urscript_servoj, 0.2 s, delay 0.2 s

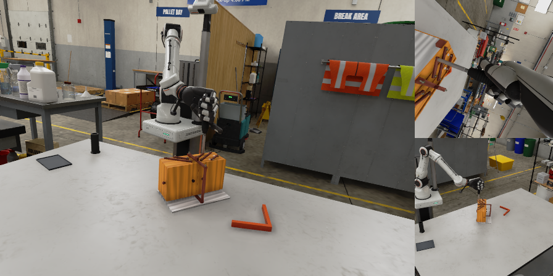R joints -43 12 118 -53 -48 -18, 462 567 296, 67 65 -36, -69 72 0, 0, tips 92 136 113, 31 50 89, 8 51 78, -18 52 67, -42 62 70. Torso joints 482. Base. Camera 1173 1024 503, -81 -51 -30, -56 82 10
servoj([-0.7575, 0.2123, 2.0678, -0.9304, -0.8453, -0.3131])
rq_move(255)
set_thumb([0.092, 0.136, 0.113])
set_index([0.031, 0.050, 0.089])
set_middle([0.008, 0.051, 0.078])
set_ring([-0.018, 0.052, 0.067])
set_little([-0.042, 0.062, 0.070])
set_torso([0.482])
set_base([0.000, 0.000, 0.0000])

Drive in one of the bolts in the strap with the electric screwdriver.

servoj([-0.7537, 0.2011, 2.0896, -0.8961, -0.8649, -0.3476])
rq_move(254)
set_thumb([0.091, 0.135, 0.113])
set_index([0.031, 0.051, 0.087])
set_middle([0.008, 0.054, 0.079])
set_ring([-0.018, 0.054, 0.066])
set_little([-0.042, 0.063, 0.070])
